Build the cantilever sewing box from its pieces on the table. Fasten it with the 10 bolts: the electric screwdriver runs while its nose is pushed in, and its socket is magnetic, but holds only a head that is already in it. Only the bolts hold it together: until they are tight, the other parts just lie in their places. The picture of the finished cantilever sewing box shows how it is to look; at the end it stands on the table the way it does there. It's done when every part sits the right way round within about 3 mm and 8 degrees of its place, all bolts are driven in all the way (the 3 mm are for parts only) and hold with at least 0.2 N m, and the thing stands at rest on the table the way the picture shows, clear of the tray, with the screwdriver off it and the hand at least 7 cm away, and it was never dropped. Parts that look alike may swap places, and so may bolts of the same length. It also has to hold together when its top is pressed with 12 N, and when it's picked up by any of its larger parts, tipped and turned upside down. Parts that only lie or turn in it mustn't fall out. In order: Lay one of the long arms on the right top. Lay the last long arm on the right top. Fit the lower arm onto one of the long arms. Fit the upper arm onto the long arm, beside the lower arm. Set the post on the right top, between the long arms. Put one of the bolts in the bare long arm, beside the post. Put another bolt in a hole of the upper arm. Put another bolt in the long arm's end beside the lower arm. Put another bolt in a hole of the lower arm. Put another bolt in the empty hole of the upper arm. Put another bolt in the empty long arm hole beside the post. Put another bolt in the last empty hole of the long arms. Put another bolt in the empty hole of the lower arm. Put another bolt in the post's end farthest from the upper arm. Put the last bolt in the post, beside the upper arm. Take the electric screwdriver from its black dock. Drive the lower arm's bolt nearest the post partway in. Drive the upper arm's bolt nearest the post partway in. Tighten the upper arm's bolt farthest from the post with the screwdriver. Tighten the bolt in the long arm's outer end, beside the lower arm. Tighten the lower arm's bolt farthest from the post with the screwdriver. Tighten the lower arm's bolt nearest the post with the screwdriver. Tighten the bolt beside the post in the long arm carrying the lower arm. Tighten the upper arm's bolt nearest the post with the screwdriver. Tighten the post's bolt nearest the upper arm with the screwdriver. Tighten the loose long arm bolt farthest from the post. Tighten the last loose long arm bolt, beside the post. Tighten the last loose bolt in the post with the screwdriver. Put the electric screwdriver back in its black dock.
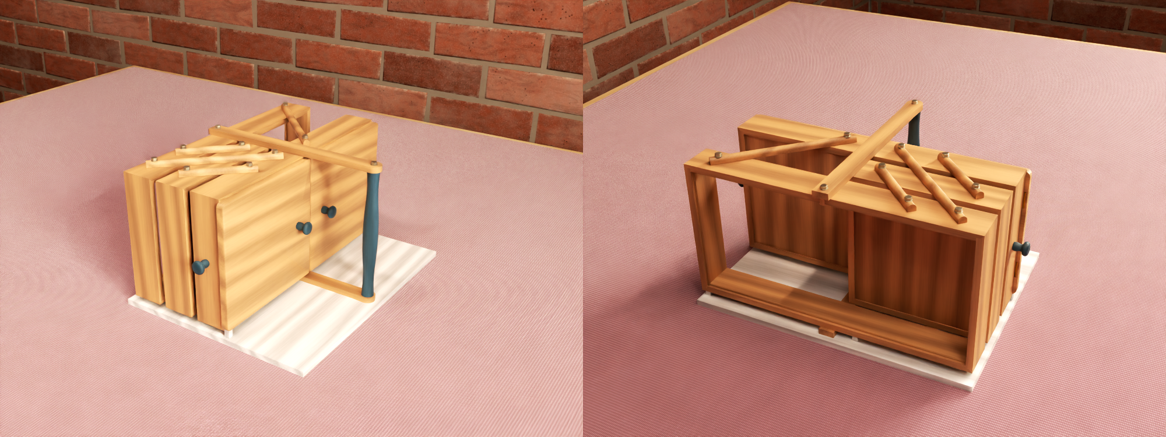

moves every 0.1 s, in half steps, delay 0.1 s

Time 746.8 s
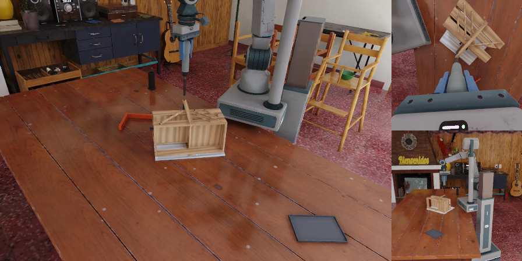C531 R494582527499600501441500419035e570502566

hold
hold
hold
hold
hold
R501498502
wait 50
R499498503
R494496513
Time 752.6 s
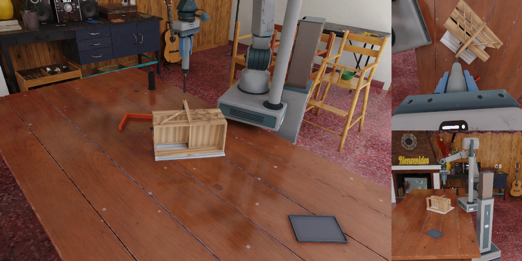C531 R494581527500600501441500419035e570502567

R488496532
R477500560
R469504582
R463508595
R460508598
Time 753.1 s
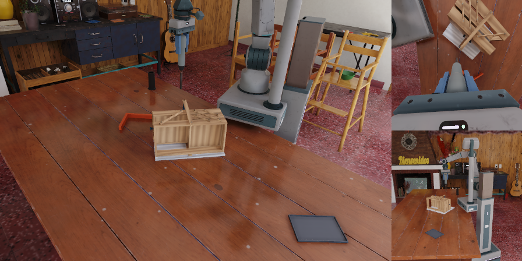C531 R487581543500600500441500419035e569502570

R459510601
R457510601
R455508602e468508478
R455508602
R456508600
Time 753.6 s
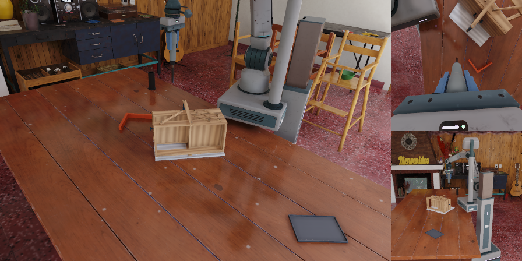C531 R476584568500600500441500419035e562503566

R457510601
R457508601
R457508601
R457506601
R455508602e423532505
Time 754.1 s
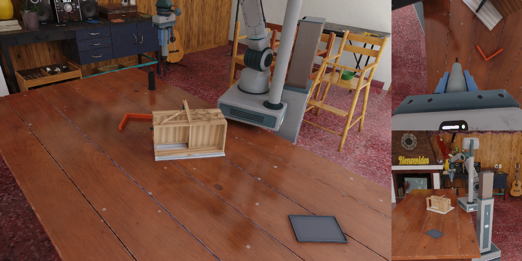C531 R465587594500600501441500419035e546508565

R456508600
R457510601500502500500
R459508603
R460508605
R460508600
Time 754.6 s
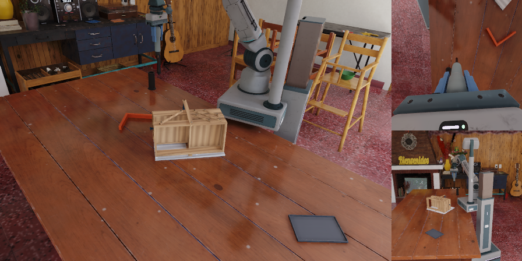C531 R454590620500600500440500420035e527518572

R460508600
R459508601
R459514596e438556563
R466530581
R477548558
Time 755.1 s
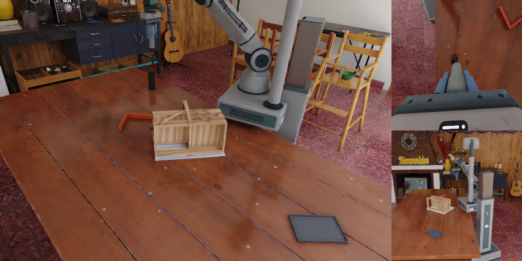C531 R444594645500600500440500420035e511531588

R488562532
R496572512
R501578502
R501576497
R502564499
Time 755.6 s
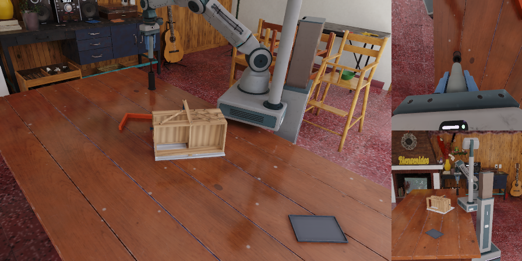C531 R442612649500600500440500420035e506537590

R502550499e485518495
R500534500
R499526498
R499522498
R502520499
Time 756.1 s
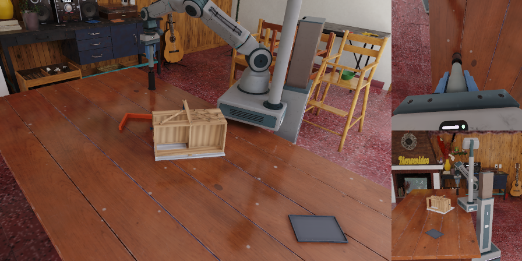C531 R442623649500600501440500420035e503540589

R500520500
R500518500
R500518500
R502514499
hold
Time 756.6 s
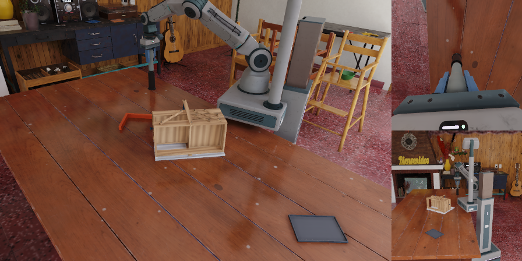C531 R442628648500600501440500420035e502542590

hold
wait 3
R500504500500500500521
hold
hold
hold
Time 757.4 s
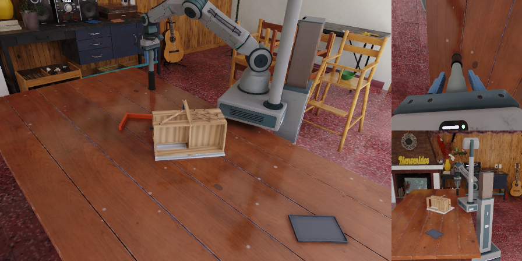C531 R442628648500600501440500420056e502542590

R500496500
R500484500
R500468500
R503442501
R503422501
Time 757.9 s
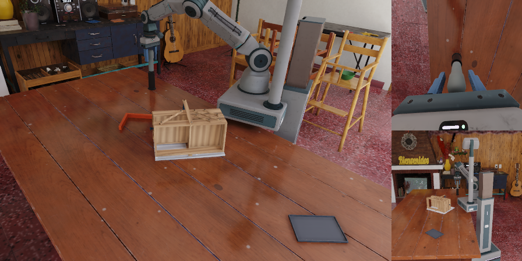C531 R442622648500600501440500420056e504540590

R500410500
R501414497e515480499
R501434497
R501458497
R500480500
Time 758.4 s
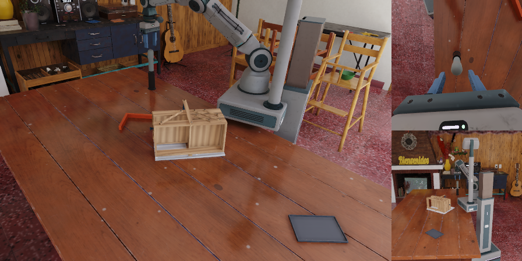C531 R442604648500600501440500420056e508534589

hold
hold
hold
hold
hold
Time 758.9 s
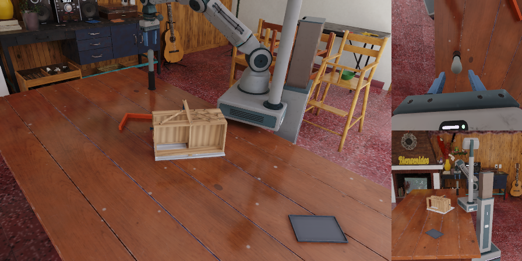C531 R442603648500600501440500420056e508534590

hold
hold
hold
hold
hold
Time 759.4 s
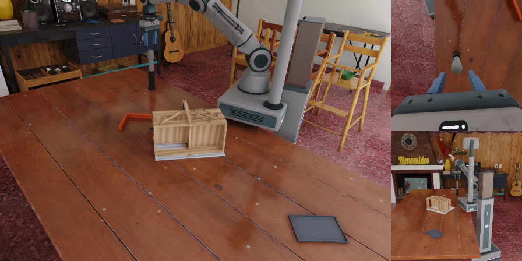C531 R442603648500600501440500420056e508534590

done
